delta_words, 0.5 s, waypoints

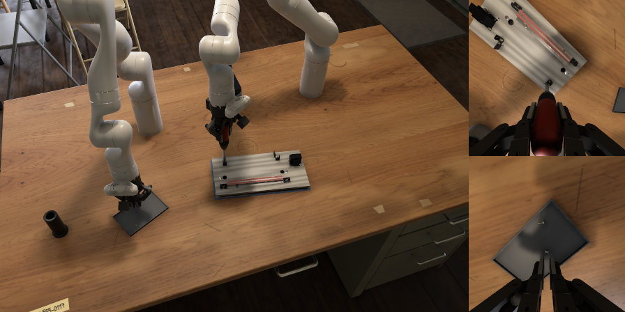R -311 1064 691, 0 100 -1, -100 0 -1, 8. L -35 940 868, 1 100 -1, -66 0 -75, 32. Camera 1109, 0 77 63, 100 0 0

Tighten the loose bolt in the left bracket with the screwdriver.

R right 0 open 1 L down 5 tipaway 0 close 32
